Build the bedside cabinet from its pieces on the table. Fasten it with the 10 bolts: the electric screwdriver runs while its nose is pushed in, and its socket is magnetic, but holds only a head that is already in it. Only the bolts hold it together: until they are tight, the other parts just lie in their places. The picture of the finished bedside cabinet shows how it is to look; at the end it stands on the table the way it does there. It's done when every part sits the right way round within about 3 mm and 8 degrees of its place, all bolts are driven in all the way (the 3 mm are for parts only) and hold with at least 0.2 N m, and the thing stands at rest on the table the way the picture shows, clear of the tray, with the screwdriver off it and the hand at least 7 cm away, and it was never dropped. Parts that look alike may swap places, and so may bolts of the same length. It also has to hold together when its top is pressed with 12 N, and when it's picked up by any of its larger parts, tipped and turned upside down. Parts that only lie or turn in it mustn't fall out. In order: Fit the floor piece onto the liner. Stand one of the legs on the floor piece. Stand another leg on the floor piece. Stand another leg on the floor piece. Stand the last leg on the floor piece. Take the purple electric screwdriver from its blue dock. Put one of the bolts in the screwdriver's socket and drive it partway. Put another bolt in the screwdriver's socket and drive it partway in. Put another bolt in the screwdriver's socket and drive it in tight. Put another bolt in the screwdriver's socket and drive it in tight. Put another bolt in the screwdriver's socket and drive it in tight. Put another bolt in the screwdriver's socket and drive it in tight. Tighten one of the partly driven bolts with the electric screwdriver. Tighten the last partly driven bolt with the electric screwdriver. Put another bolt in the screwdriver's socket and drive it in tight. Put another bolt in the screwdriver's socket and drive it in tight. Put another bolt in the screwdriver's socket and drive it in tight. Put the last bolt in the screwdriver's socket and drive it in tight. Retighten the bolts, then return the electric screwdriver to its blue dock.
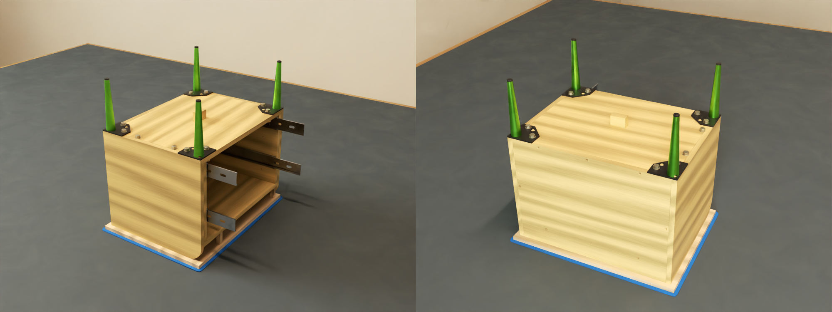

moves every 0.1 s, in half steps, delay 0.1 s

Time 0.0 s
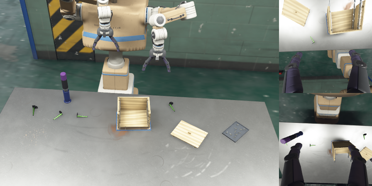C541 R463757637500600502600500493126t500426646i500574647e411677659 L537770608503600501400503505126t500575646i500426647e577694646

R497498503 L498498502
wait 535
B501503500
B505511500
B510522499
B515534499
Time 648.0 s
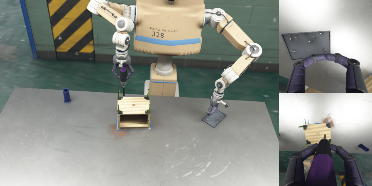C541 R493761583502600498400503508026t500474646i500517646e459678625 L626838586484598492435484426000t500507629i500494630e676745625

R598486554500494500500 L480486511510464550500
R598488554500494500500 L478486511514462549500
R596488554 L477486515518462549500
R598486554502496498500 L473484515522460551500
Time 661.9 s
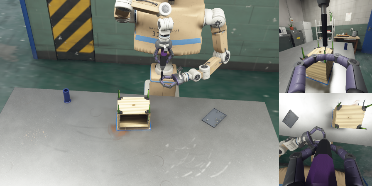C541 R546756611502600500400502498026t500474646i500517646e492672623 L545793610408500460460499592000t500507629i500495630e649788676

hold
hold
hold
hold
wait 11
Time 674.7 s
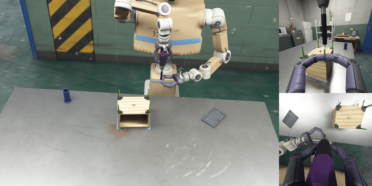C541 R545755611502600500400502498026t500474646i500517646e491671623 L548793611408500460460499592000t500506629i500495630e651787678

R415508476 L587520516t500506501i500493501
R401516470 L596528502
R399518470 L598534488t500503500i500496500
R401522468 L601538482498500500500t500502500i500498500
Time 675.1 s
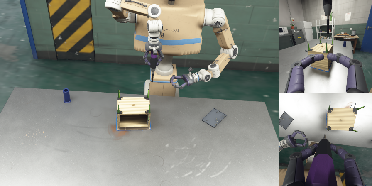C541 R530757606502600500400502498026t500474646i500517646e477673623 L565798614408501460460499592008t500512630i500488630e664781682

R403524468 L599538480490504494500t500502500
R405530470e436520511 L589530482471510479500i500499500
R405532472498500502500 L573522485453518466500
R403536472 L560518489438524459500
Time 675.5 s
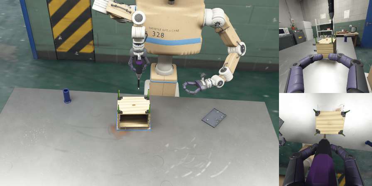C541 R510763599502600500400502498026t500474646i500517646e463677624 L585805610407503463463509592012t500515630i500486630e674775678

R403540472 L552516490428526455500
R409540474 L548516492424526459500
R423538479 L550516492422526461500
R451536488498500500500 L550516492420528465500
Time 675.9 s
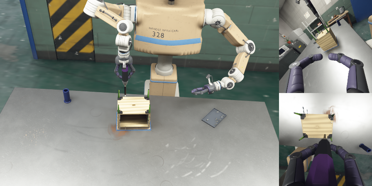C541 R490772593502600499400502498026t500474646i500517646e451683626 L596811609405516474488559580013t500515630i500485631e683766668

R480528497 L550516492421530469500
R494514500 L552518492419530469500
R500500502 L552518492421530471500
L552518492421532471500
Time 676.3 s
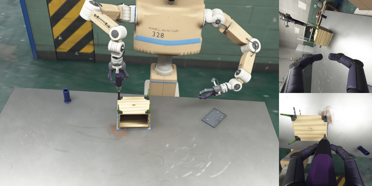C541 R484779591502600499400502499026t500474646i500517646e448688626 L606816608405525482518592535013t500515630i500485631e687759661

L550516490421534469500
L550516490421536469500
L550514490423538467500
L550516490424540465500
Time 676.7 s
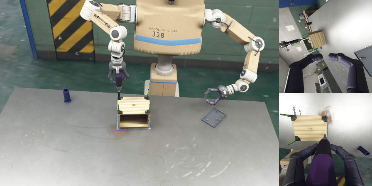C541 R484779591502600499400501499026t500474646i500517646e448688626 L618822605408536487538589477013t500515630i500485631e690753656

L546516490428542463500
L546514490432544459500
L546512492438546455500
L544512494442550448500
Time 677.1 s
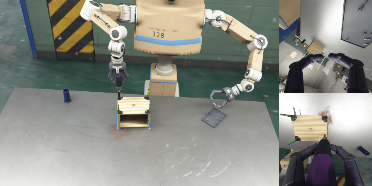C541 R484779591501600499400501498026t500474646i500517646e448688626 L629827602415552490542554427013t500515630i500485631e691747653

L540512492450552444500
L536510492459554438500
L532508493467554433500
L528506495475552431500
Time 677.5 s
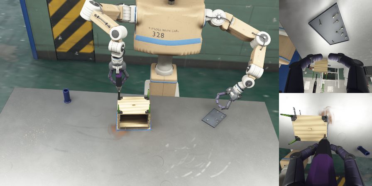C541 R484779591501600499400501498026t500474646i500517646e448688626 L639830599438578494522509403013t500515630i500485631e693741650

L526510497481550429500
L520520497489552424500
L512528497497546428500
L502536498501540436500e422532405
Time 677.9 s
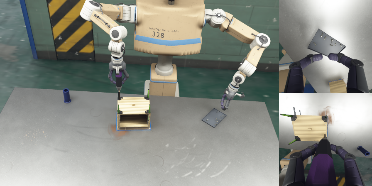C541 R484779591501600499400501499026t500474646i500517646e448688626 L646833597480598496485493401013t500515630i500485631e689742641

L496534498502528454500
L496520500501514474500e452510452
hold
hold
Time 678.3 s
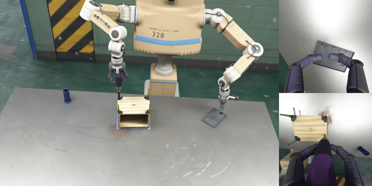C541 R484779591502600499400501498026t500474646i500517646e448688626 L647839596513599498463502407013t500515630i500485631e677746627

L498500504
hold
hold
hold
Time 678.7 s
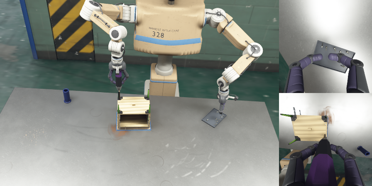C541 R484779591502600499400502499026t500474646i500517646e447688626 L647839596513599498464503407013t500515630i500485631e676746627

hold
hold
hold
hold
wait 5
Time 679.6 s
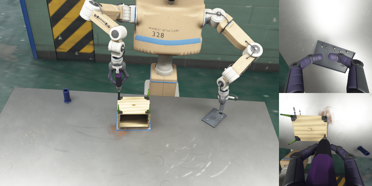C541 R484779591502600499400502498026t500474646i500517646e447688626 L647839596513599498464503407013t500515630i500485631e676746627

hold
hold
hold
hold
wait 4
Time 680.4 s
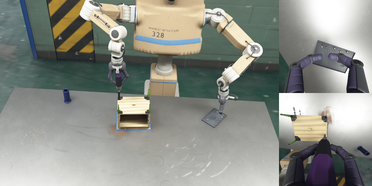C541 R484779591502600499400502498026t500474646i500517646e447688626 L647839596513599498464503407013t500515630i500485631e676746627

hold
hold
hold
hold
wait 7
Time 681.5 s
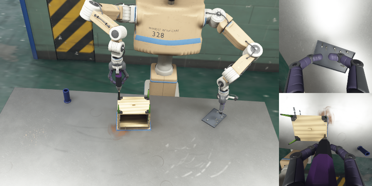C541 R484779591502600499400502498026t500474646i500517646e447688626 L647839596513599498464503407013t500515630i500485631e676746627

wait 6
R498500504
R496506504
R496506504
R498502502
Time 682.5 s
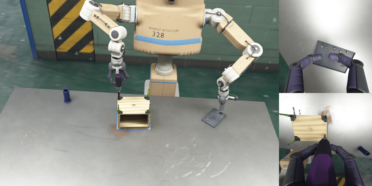C541 R484780591502600499400502498026t500474646i500517646e447688626 L647839596513599498464503407013t500515630i500485631e676746627

R500502504
R500502504
R500498504
R500494502
